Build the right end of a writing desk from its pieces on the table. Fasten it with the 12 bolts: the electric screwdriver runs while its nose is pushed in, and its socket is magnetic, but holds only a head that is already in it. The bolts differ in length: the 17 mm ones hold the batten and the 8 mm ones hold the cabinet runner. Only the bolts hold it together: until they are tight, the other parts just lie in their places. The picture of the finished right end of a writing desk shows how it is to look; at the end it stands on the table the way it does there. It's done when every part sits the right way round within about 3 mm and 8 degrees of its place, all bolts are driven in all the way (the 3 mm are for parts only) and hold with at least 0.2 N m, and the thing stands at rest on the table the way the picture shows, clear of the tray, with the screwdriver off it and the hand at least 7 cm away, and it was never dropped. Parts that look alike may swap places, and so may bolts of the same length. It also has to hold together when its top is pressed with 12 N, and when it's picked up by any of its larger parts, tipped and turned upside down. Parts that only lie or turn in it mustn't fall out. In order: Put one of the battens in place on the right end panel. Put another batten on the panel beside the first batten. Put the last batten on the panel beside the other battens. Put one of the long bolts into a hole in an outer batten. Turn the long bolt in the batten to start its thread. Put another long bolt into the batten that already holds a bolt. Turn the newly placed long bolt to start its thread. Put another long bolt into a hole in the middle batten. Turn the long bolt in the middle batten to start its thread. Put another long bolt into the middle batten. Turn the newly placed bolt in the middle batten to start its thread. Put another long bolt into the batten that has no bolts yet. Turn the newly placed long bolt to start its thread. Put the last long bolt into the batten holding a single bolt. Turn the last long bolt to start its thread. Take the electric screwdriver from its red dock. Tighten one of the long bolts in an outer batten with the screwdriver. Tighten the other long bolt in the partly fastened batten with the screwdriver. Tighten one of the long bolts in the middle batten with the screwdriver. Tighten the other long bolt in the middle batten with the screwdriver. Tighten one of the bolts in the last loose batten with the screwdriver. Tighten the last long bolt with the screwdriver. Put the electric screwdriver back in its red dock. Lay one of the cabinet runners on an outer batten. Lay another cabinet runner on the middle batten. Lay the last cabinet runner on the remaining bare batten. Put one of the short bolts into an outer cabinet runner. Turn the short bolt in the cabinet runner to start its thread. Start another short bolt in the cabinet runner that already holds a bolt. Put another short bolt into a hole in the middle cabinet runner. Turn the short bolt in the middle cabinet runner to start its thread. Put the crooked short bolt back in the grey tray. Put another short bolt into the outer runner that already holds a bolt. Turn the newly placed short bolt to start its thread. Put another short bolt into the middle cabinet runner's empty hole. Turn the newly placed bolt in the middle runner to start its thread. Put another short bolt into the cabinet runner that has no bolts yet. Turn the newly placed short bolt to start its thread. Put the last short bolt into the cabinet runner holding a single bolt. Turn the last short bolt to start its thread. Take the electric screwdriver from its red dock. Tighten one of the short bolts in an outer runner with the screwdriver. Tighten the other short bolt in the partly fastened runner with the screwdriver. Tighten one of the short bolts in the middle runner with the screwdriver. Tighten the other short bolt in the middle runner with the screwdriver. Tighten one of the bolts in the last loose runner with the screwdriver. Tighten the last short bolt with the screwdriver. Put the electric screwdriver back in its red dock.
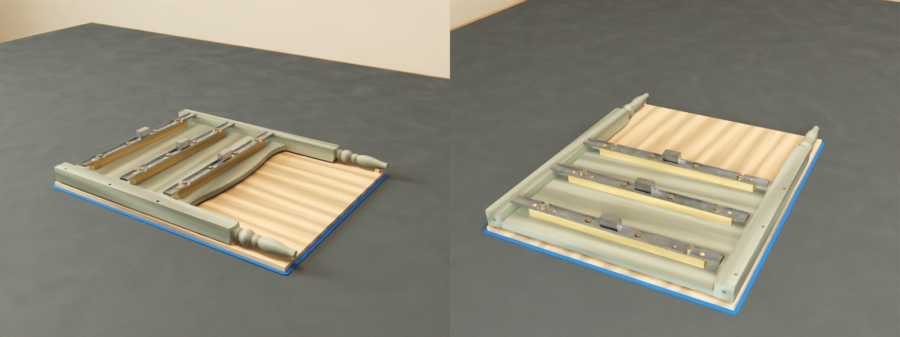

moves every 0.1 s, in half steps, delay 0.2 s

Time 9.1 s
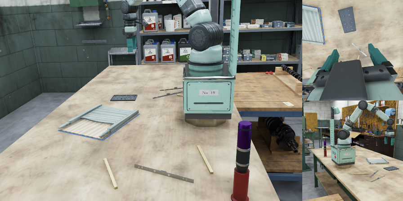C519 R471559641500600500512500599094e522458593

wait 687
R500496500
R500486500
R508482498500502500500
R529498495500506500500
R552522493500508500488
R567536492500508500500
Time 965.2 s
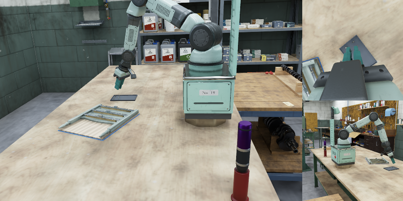C519 R446613640461590521546499589011e499488608

R501502506500442500500
R500500504500442500500
R500498504498440501500
R500498504498438501500
R498502501498438501500
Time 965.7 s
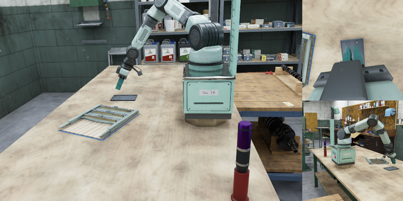C519 R446614641457590497492500600011e532507641

R499504498498436501500
R499506498498436501500
R498506501501438502500
R498506501501440502500
R500506500500444500500
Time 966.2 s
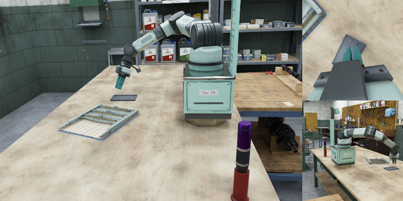C519 R446615641466590472438501578011e538529647

R499506498500448500500
R499504498500454500500
R500506500500462500500
R498504501502470499500
R500504500502476499500
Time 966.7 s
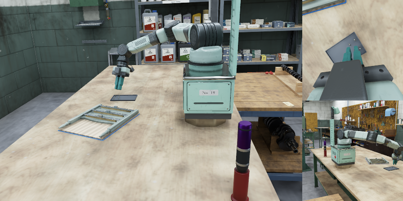C519 R446616642482590459409500541011e529537644

R500504500500482500500
R501504502500488500500
R500502500500490500500
R500500500500492500500e495510498
R500500500500496500500
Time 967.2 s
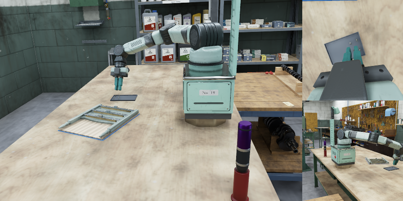C519 R446617642490590457403500523011e525538642

hold
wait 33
R500502500
R501512502498498501500
R501520502494498501500
R501520502489496501500
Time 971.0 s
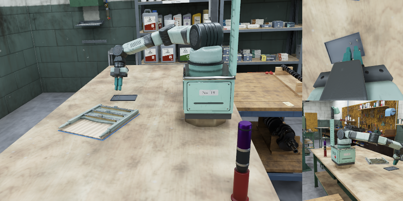C519 R446617642491590457402500521011e524540642

R500518500488496503500
R501516497490498503500
R501514497492498502500
R500512500
R501514502
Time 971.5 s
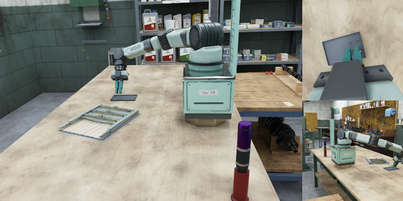C519 R446622642491585449402501518011e522547640

R500510500
R498506501
hold
R500502500
hold
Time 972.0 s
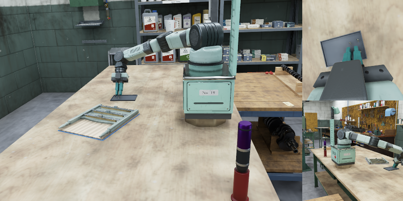C519 R446625642491585448402501518011e521549639

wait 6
R498504501
R498506501
R500506500
R500504500
R500504500
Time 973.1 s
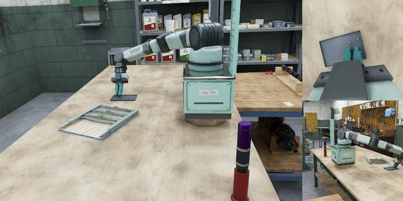C519 R446626642491585448402500518011e520549639

R499504498
R499504498
R500506500
R500500500
hold
hold
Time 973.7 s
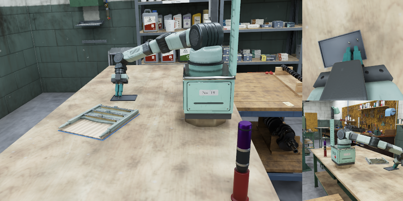C519 R446626642491585448402500518011e520550639

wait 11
R500500500500500500496
hold
hold
R500500500500500500497
hold
